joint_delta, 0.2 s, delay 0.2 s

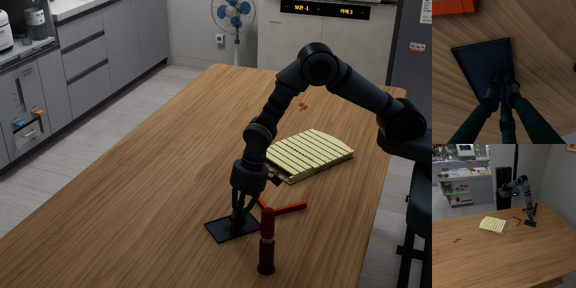R joints 14 -37 47 106 22 18 -87, 600 169 18, 16 20 -97, -98 16 -12, 10. Torso joints 710. Base. Camera 192 1249 945, 34 -80 -49, -92 -39 -2

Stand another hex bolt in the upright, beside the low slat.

R476548441530428534567499 B500500500
